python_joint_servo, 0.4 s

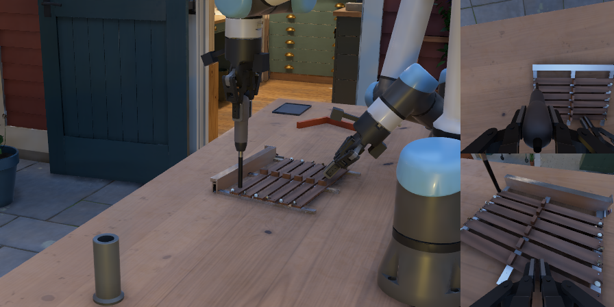R joints 56 25 139 197 115 -146, 308 1 41, 62 17 -77, 26 -97 -1, 6. L joints 17 2 110 112 90 8, 478 156 200, 0 1 -100, -14 -99 -1, 34. Camera 13 1418 513, 35 -89 -29, -93 -37 1
right.servo_j([0.970, 0.431, 2.433, 3.433, 2.001, -2.556])
right.gripper.move(0.006)
left.servo_j([0.288, 0.034, 1.922, 1.950, 1.571, 0.145])
left.gripper.move(0.034)

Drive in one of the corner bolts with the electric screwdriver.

right.servo_j([0.970, 0.431, 2.432, 3.432, 2.001, -2.556])
right.gripper.move(0.008)
left.servo_j([0.288, 0.037, 1.919, 1.951, 1.572, 0.145])
left.gripper.move(0.024)
